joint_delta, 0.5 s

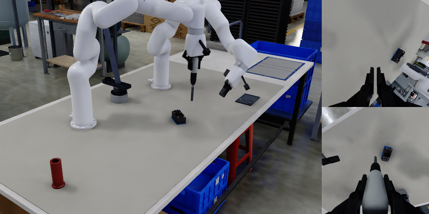R joints 25 14 24 91 -7 76 75, 444 58 289, 2 -1 -100, -42 -91 0, 36. L joints -6 24 -2 111 39 72 -31, 524 262 99, -23 -62 -75, 6 -77 63, 6. Camera 1234 -1352 788, -52 75 -41, 82 58 2

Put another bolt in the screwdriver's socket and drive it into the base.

R500499500499500501500464 L525512411470456452879502
